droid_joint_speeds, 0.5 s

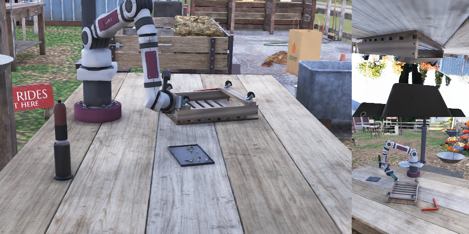R joints 53 61 107 25 98 -20, 300 -72 79, 34 91 -25, -94 35 0, 6. Camera 271 -1607 475, 1 96 -28, 100 0 2

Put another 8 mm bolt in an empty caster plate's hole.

[-0.01, -0.01, 0.00, 0.01, -0.01, 0.02, 0.74]
